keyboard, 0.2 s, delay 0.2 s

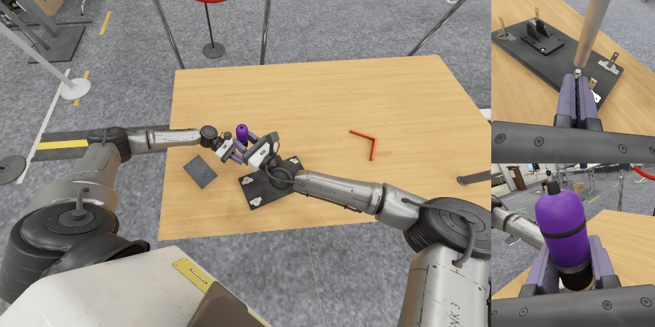R -12 455 263, -72 0 69, 69 -1 72, 36. L -20 648 268, 81 23 -54, -56 0 -83, 2. Base. Head 34 68. Camera 1503, 0 93 37, 100 0 0

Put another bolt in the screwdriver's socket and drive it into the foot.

R> f3 x35 L> r1 x2
